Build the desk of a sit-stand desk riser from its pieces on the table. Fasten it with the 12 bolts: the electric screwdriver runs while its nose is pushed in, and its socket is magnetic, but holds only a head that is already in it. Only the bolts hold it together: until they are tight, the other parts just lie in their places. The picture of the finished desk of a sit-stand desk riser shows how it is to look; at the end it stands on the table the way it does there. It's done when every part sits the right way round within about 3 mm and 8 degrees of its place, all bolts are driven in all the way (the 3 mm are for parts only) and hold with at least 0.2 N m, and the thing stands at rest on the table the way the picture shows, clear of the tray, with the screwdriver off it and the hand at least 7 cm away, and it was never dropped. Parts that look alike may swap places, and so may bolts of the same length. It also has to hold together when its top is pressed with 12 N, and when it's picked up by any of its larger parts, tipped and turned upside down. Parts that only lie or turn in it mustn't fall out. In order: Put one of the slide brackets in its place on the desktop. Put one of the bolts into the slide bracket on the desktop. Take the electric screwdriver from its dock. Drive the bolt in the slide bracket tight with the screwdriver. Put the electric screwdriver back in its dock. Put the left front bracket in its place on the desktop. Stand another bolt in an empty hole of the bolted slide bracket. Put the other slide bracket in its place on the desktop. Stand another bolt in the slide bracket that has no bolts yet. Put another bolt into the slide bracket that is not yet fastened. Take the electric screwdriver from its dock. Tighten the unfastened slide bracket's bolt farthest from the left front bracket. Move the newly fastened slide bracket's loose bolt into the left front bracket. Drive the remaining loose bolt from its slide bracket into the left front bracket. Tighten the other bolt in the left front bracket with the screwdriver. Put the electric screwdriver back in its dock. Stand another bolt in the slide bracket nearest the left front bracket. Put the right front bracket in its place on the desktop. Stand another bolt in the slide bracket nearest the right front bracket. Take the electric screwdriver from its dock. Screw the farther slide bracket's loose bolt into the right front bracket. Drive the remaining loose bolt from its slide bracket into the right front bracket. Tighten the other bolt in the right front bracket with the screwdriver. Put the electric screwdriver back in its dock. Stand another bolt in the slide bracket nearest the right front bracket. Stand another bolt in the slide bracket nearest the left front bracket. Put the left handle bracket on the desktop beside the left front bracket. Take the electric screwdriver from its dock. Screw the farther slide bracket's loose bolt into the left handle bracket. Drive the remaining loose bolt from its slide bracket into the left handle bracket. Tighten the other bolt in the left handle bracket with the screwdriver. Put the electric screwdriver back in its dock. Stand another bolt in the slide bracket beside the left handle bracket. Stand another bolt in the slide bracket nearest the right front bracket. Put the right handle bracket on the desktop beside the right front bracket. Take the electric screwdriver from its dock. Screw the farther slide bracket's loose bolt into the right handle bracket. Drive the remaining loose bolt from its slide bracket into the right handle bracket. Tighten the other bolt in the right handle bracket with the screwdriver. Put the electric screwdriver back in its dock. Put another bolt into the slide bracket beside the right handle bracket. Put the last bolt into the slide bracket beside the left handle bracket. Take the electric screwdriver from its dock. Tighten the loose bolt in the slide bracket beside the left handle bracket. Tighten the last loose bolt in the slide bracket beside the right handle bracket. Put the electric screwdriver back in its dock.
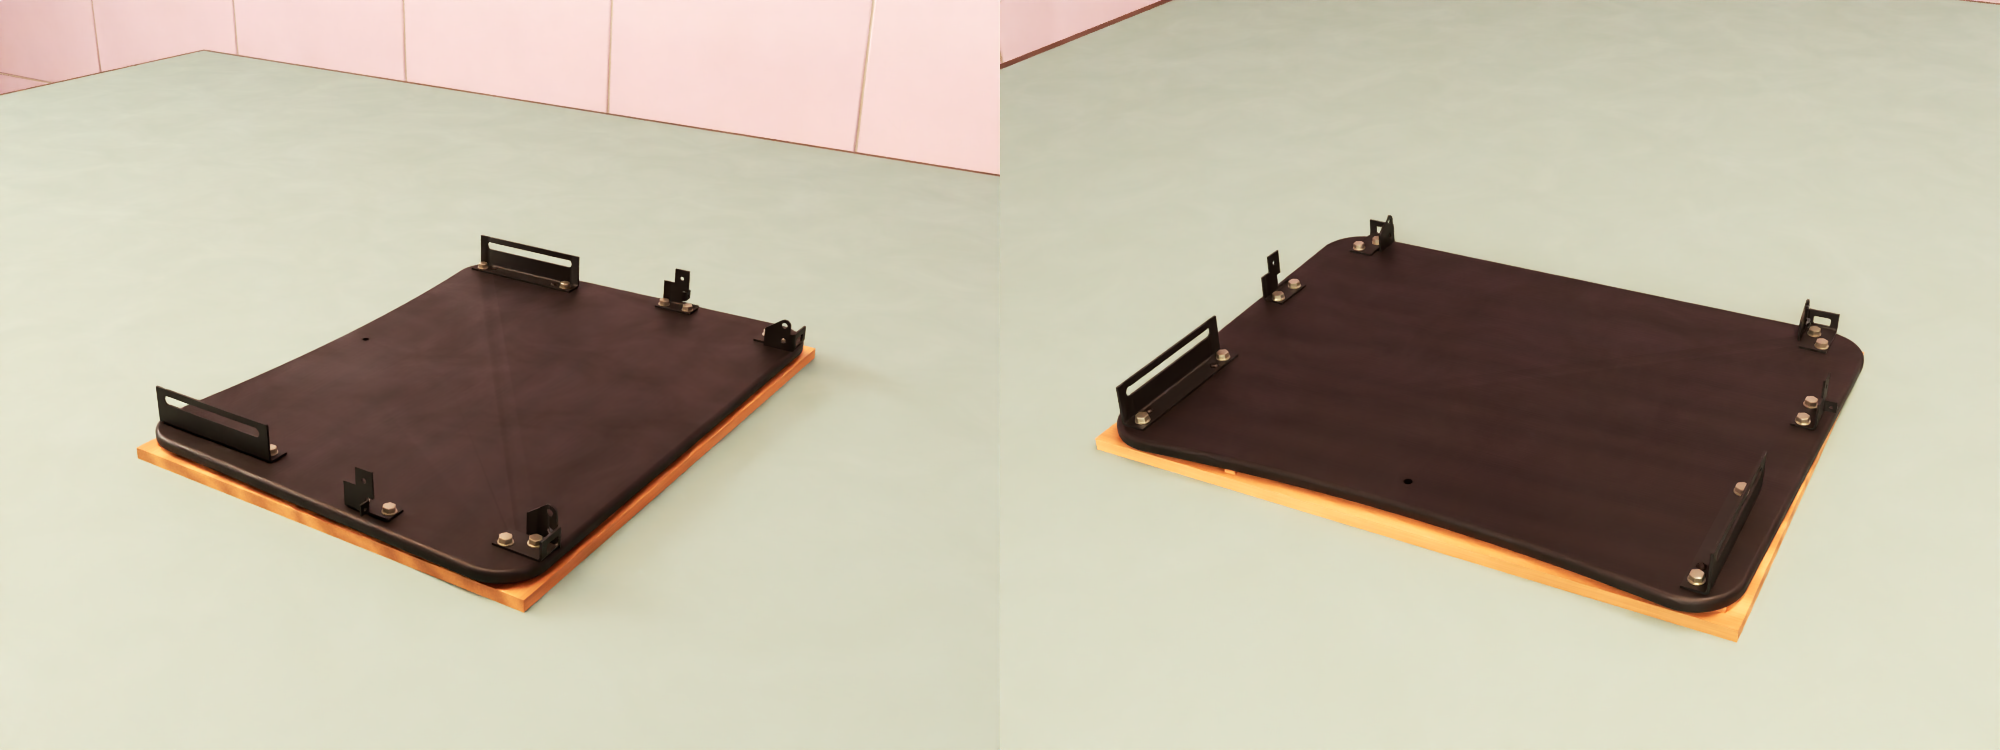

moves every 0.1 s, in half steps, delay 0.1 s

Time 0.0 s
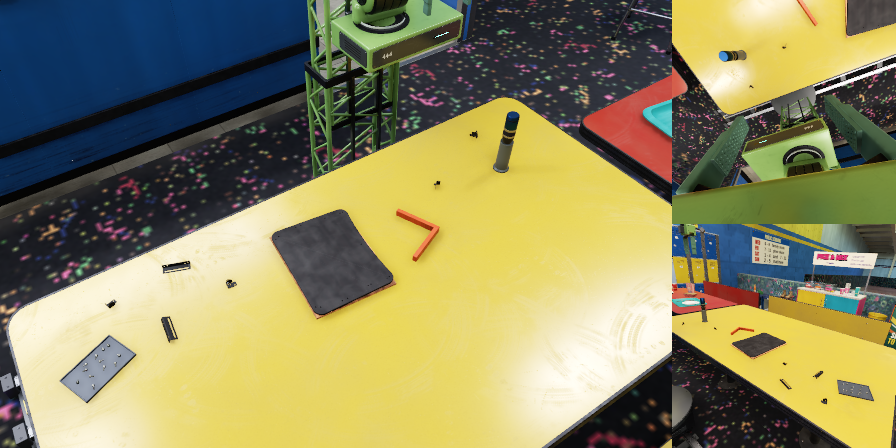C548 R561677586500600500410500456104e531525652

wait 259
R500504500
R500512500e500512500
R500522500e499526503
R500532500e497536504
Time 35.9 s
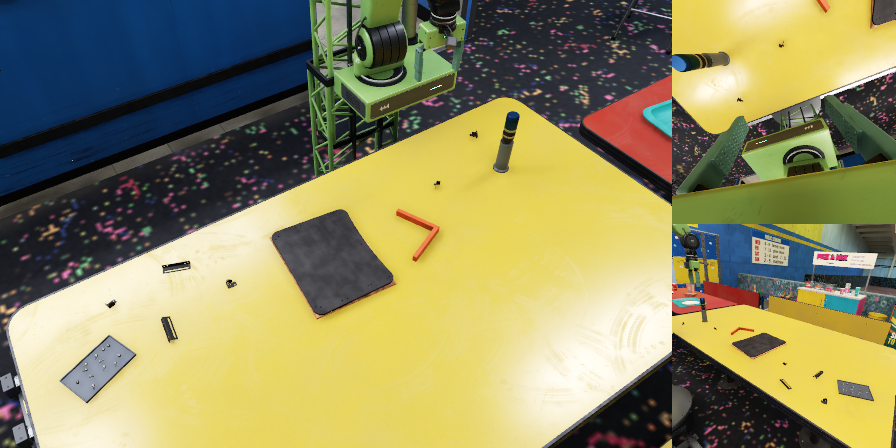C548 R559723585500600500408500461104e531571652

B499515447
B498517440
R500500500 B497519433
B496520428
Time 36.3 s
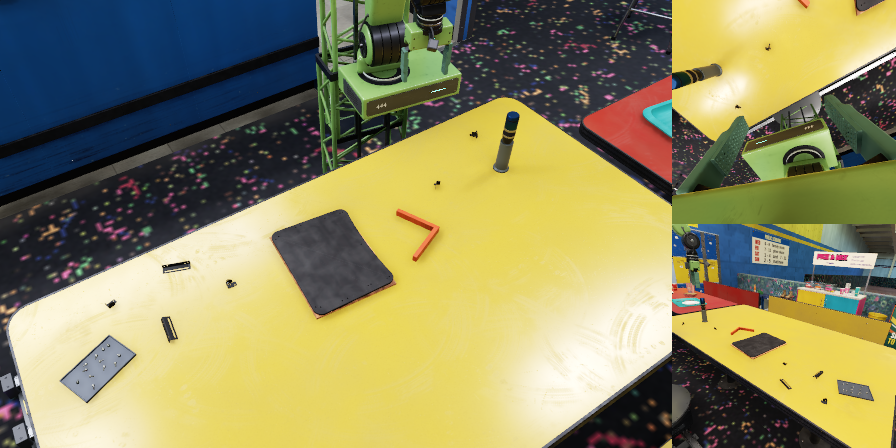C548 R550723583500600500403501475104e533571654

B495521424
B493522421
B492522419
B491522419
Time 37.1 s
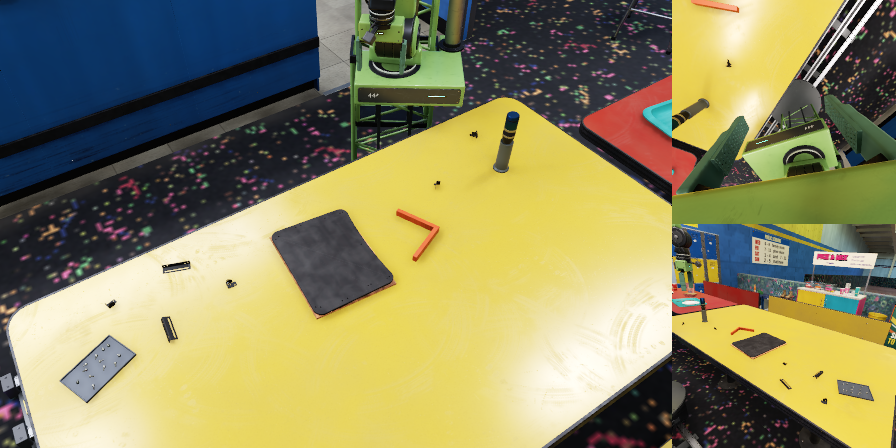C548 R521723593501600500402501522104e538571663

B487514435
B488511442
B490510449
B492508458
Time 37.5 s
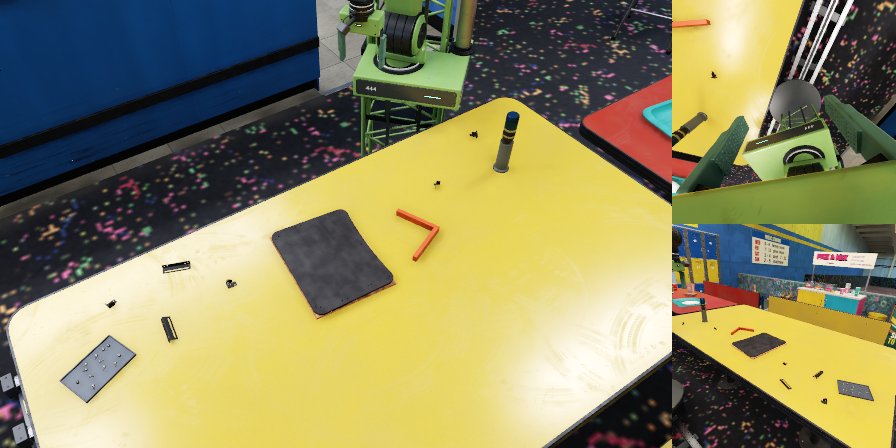C548 R509723603501600500409501541104e540571669

B493505466
B495503476
B497502486
hold
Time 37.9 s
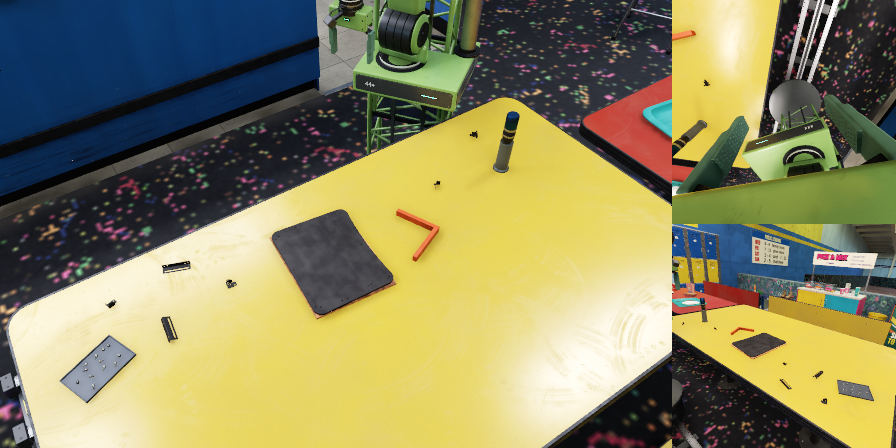C548 R503723610501600500414501550104e540571672

hold
hold
hold
hold
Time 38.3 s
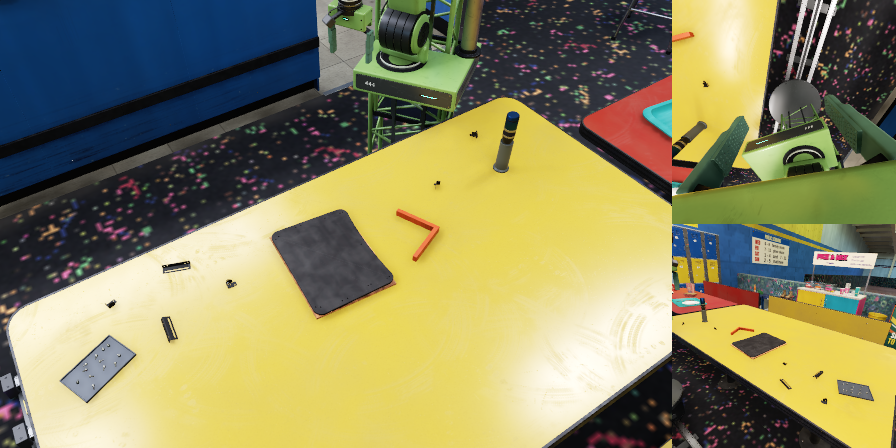C548 R503723610500600500414500551104e541571672

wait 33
R495500494500502500497
R483500479498504501500
R468504465496506502491
R452512454495508503500
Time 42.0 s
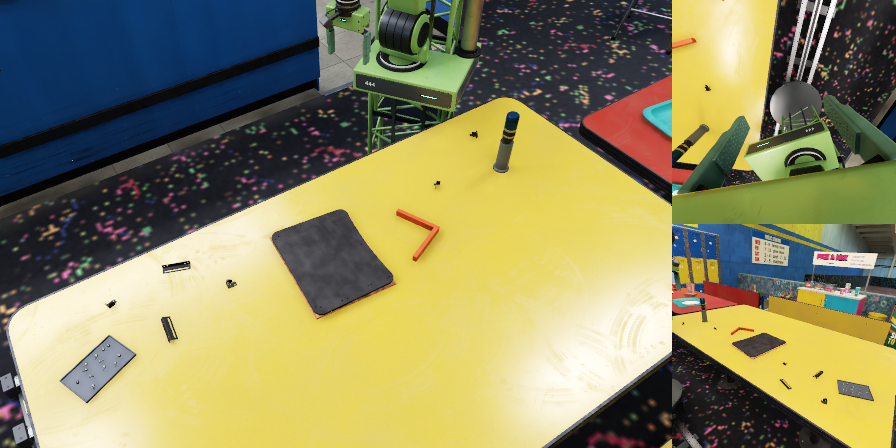C548 R500723607500600499415500553096e540571670

R439520443496512502493
R433526434496512502500
R430528427496512502494
R431528429496514502500
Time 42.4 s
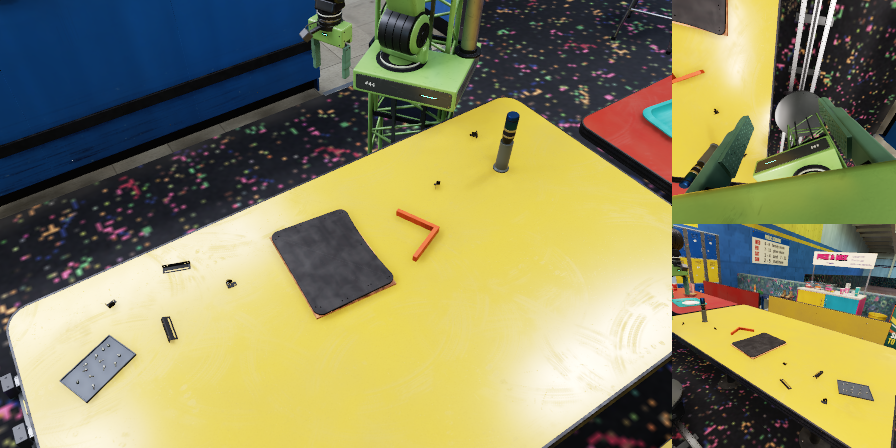C548 R487728595499600497420501559083e530573657

R433528430498514501493
R435526429498514501500
R435528429498514501494
R434530432499512498500
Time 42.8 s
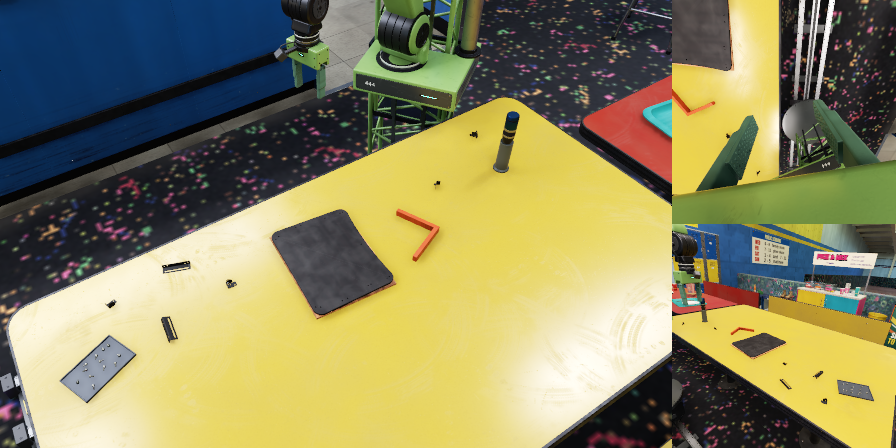C548 R472734579498600496426502568069e516578640

R435530434499512498494
R435530434500514500500
R436532435500514500493
R437536437499512498500
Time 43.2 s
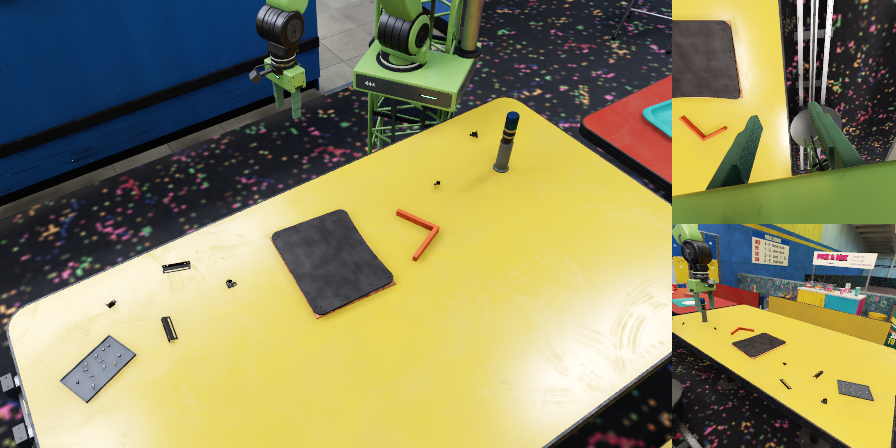C548 R458740565499600496433502575056e503586625

R437538437499512498494
R438540435501514497500
R437542433501514497494
R437542433500512500500
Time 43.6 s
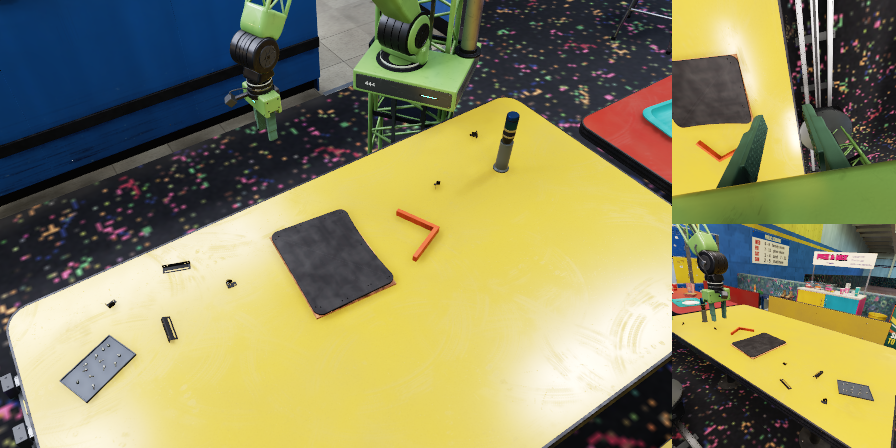C548 R444749551502600497441503581042e491595611

R437540433500512500494
R438542435501512497500
R436544435501512497500
R437546437501512497500
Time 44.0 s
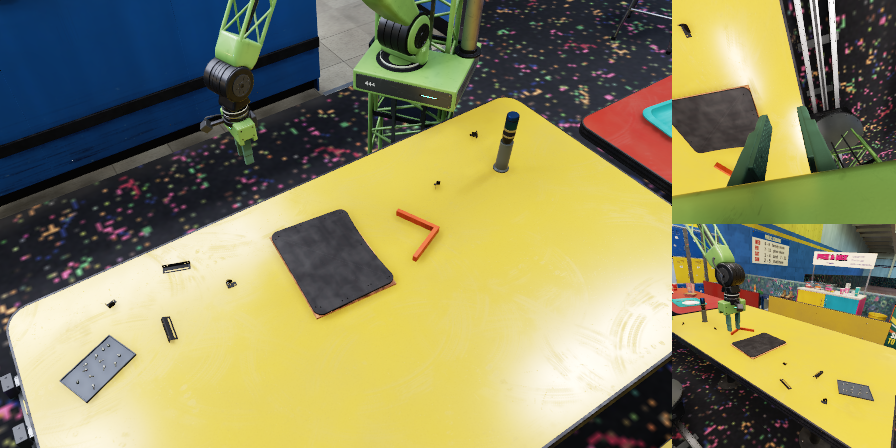C548 R431758536503600498449503586034e479607599

R438546436502512499500
R441548437502512499500
R444550438501512497500
R442552439501512497500
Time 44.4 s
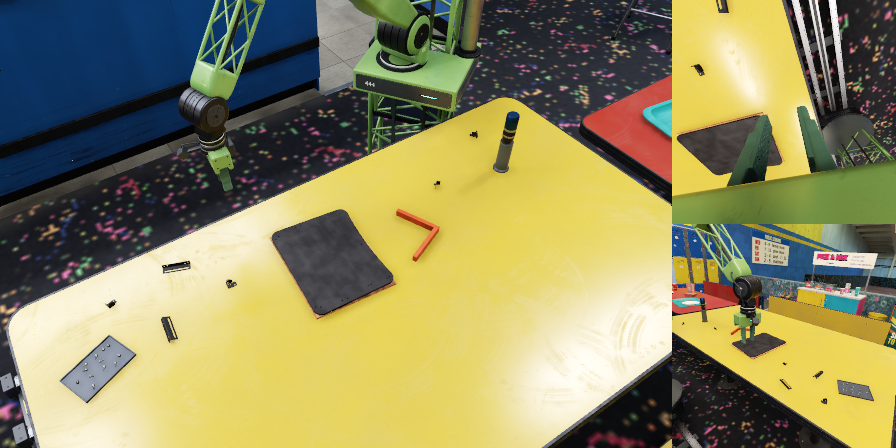C548 R417768523505600500457502590034e468622587

R442552439501512497500
R443552441502512499500
R443552441502512499500
R444552438501512497500
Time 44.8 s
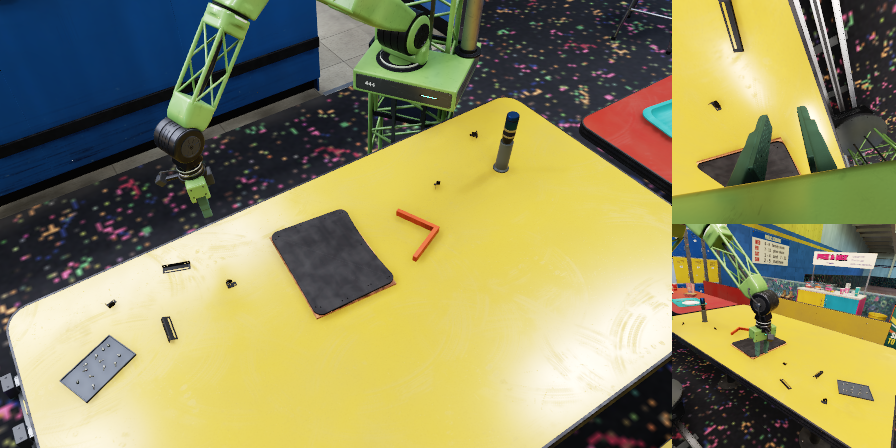C548 R404779510507600501466501594034e457638576

R444554438499512498500
R443556441500512500500
R445554446502510499500
R451548453501508497500
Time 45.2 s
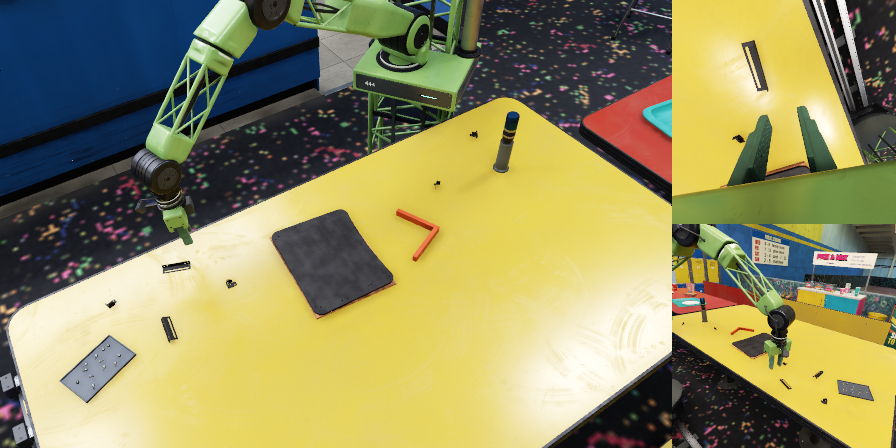C548 R392791497509600502474501597034e448658567

R461540461500508500500
R472530474500506500500
R483518484
hold
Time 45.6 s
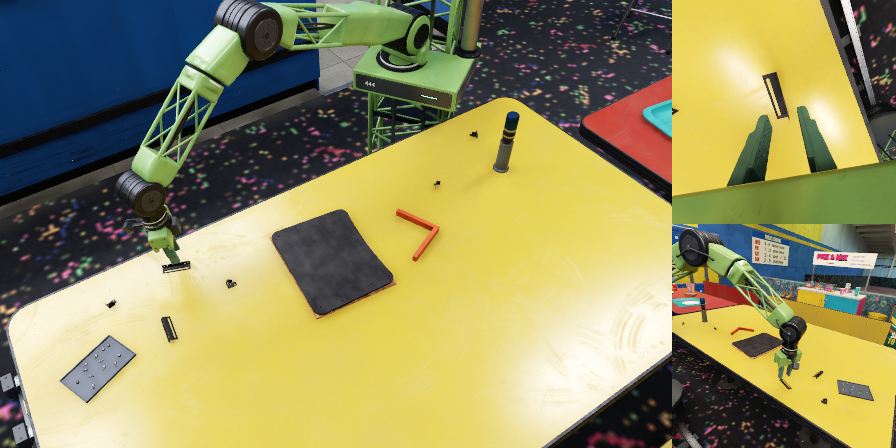C548 R385799489510599502479500598034e442674562

R499500498
hold
hold
hold
hold
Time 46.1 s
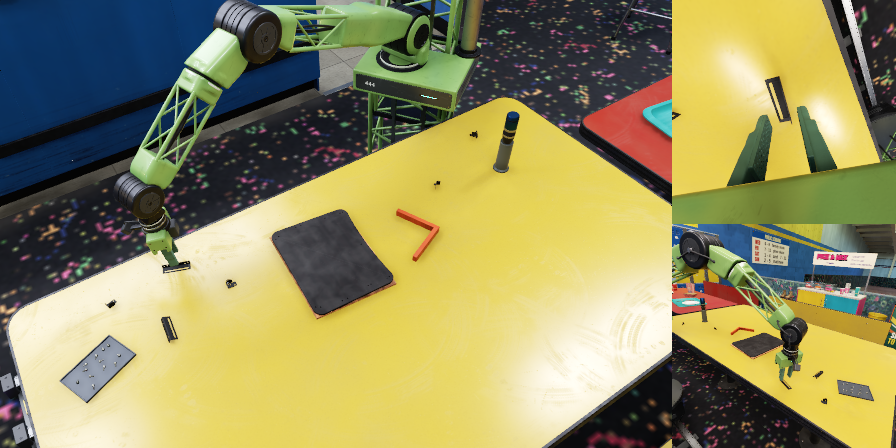C548 R384799489510599502479500598034e442675561

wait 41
R496504502
R494510505500502500500
R492512506
hold
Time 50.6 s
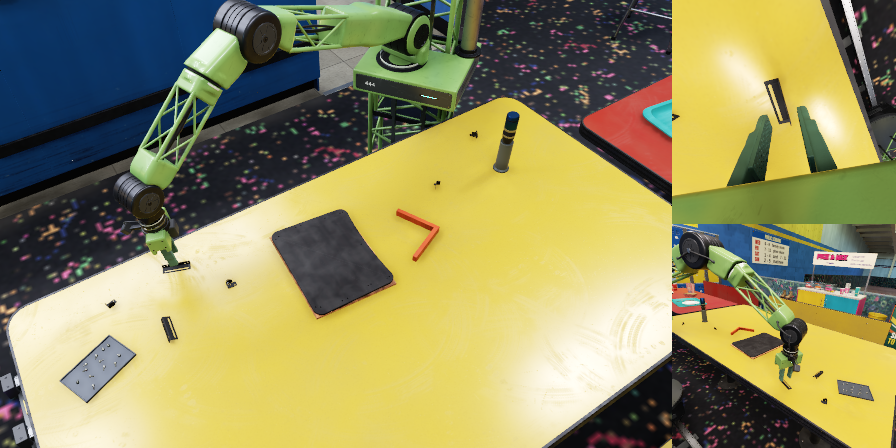C548 R383800489510599502479500598034e441676562

hold
hold
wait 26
R500504500500500500486
R501514502
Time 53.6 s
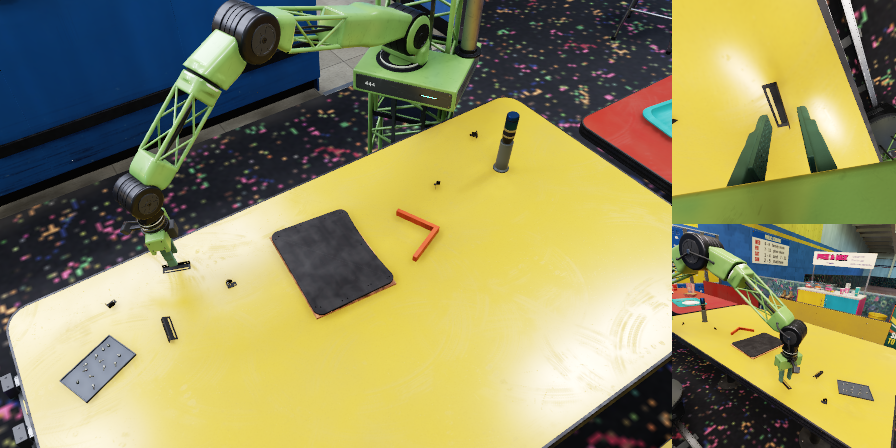C548 R383801490510599502480500598034e441676562

R501522502500500500475
R500528500
R500528500
R503524501
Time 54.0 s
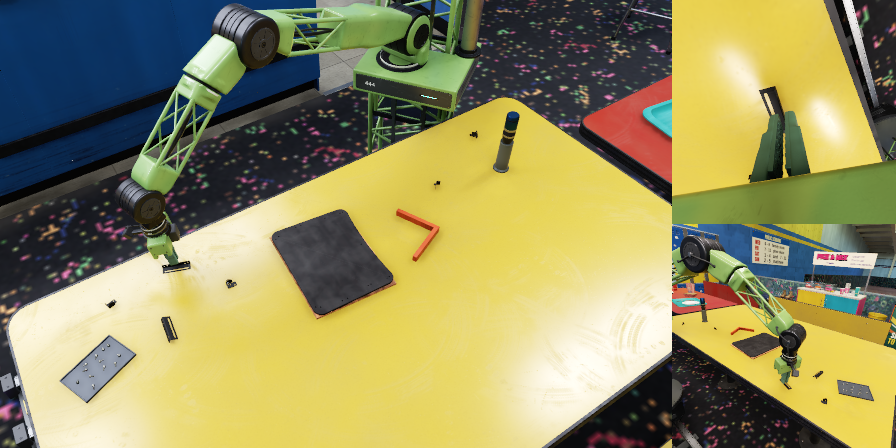C548 R383806490510599502480500598006e440679561

R503514501
hold
hold
R500500500500500500494
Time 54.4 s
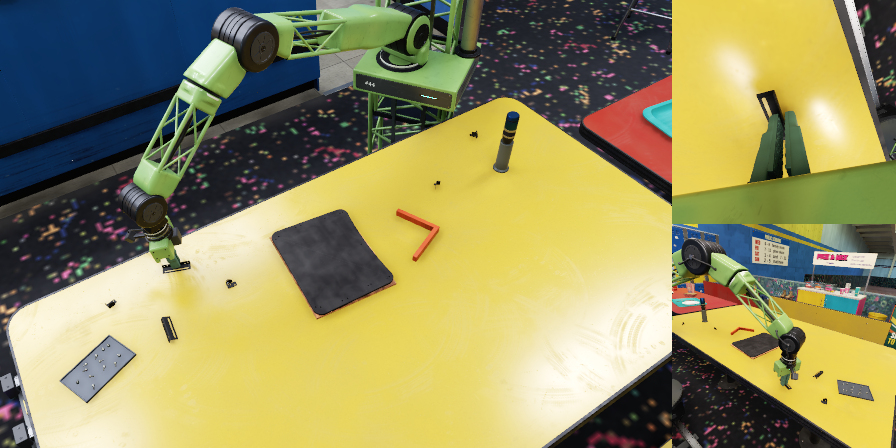C548 R383809490510599502480500598006e440681560

R500500500
hold
hold
hold
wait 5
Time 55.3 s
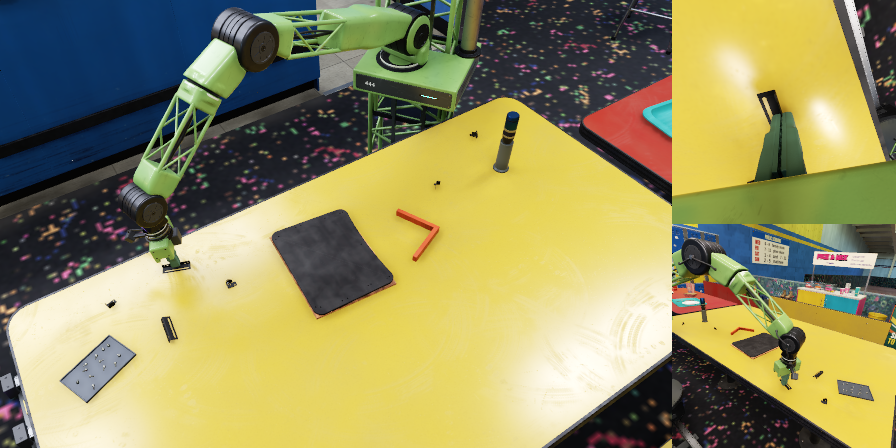C548 R383809490510599502480500598001e440681560

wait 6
R500498500
R504484500
R513470498500498500500
R537458493498496501500
R561456489499496503500
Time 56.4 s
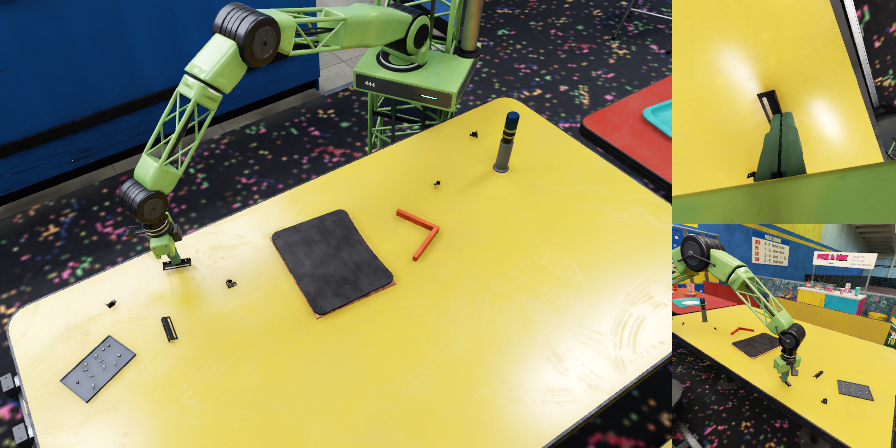C548 R385804490510599502479501598001e441678561

R577456485499496503500
R585462484498494501500
R591466485498494501500
R596466487498494501500
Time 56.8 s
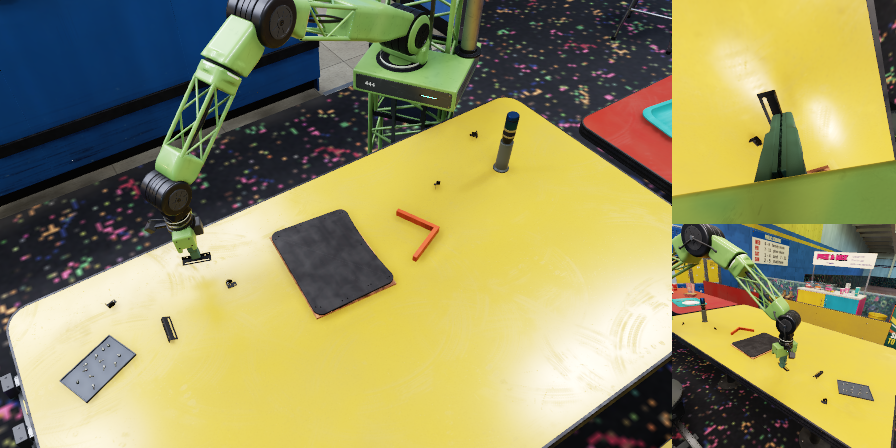C548 R402796487508600500475502597001e451665560

R595466486498494501500
R594468484498494501500
R596472483497494499500
R597476485497494499500
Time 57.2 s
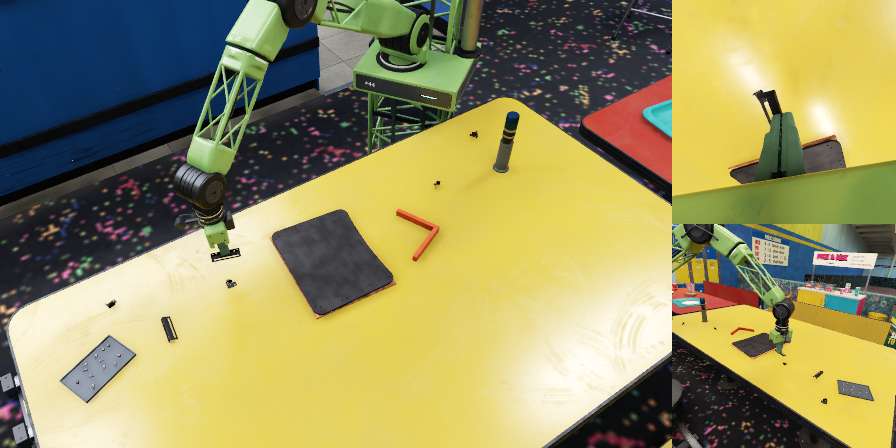C548 R423789483507600499471503596001e465653558

R597482485500494500500
R600486483500494500500
R600488483500492500500
R599490484499492498500
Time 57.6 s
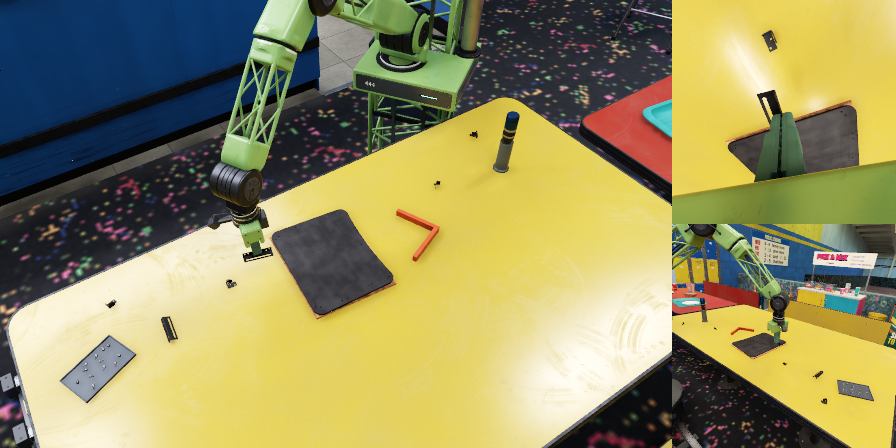C548 R444785480507600498466504594001e478645556

R598498482499494498500
R597504480500494500500
R598506482502494499500
R597510485501494497500
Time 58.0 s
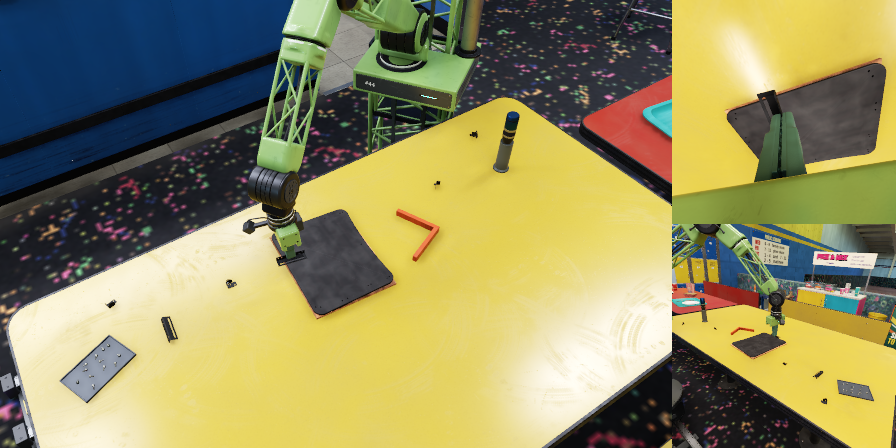C548 R466785476507600499461504592001e491641553

R596514487501494497500
R596516487502494499500
R597520485504494498500
R596522483504494498500
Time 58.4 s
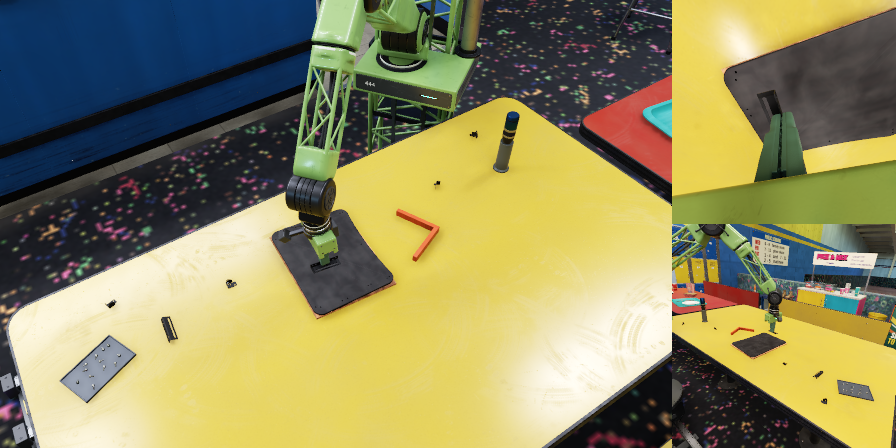C548 R487788472508600500457503590001e503641549

R596526483504494498500
R593528486504494498500
R582530490502494499500
R567530492502494499500
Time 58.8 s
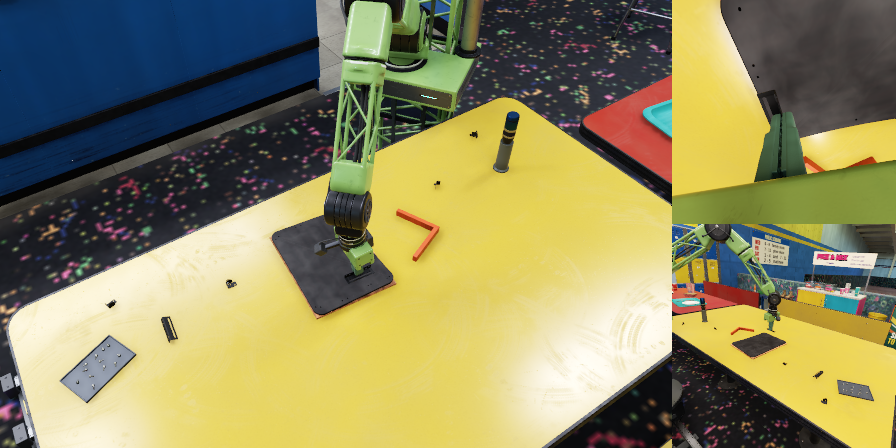C548 R507793469509600503453501588001e516644543

R542530495
R521528497
R506514499
R502504499
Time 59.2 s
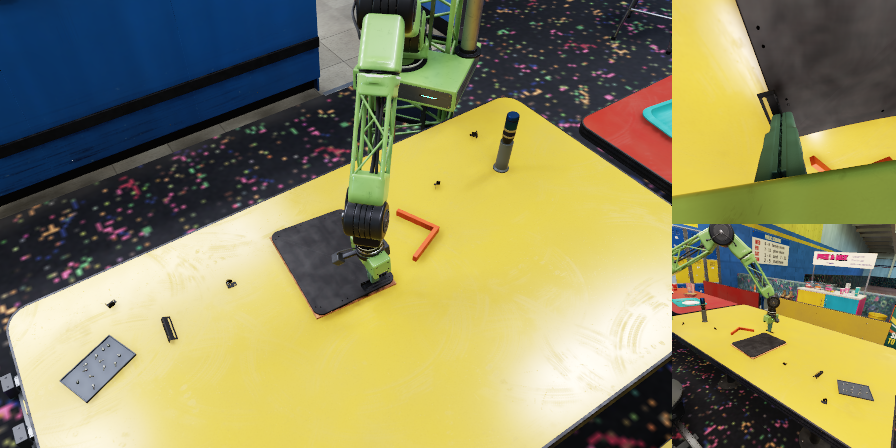C548 R515800468509600504452500587001e522648539

hold
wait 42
R500502500
R500504500
R503508501
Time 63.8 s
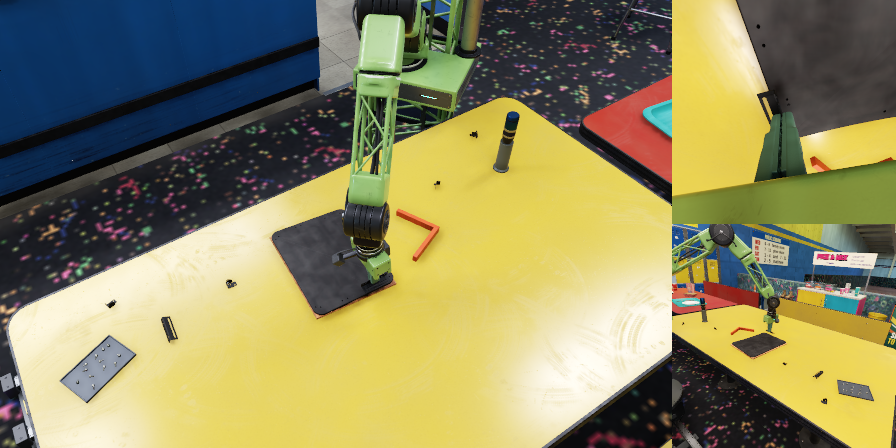C548 R515800468509600504452501587001e522649539

R503510501
R502510499
R500510500
R501510502
